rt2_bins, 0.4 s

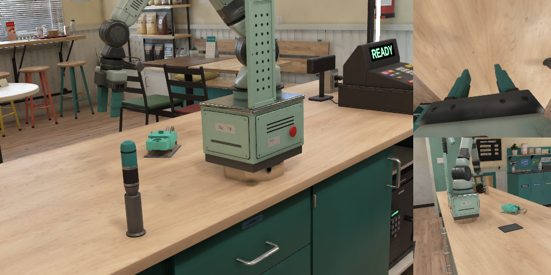R 244 355 241, 11 12 -99, -99 5 -11, 56. Camera -1038 1251 552, 68 -69 -26, -72 -69 -5

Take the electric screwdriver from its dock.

0 74 176 141 119 131 159 104
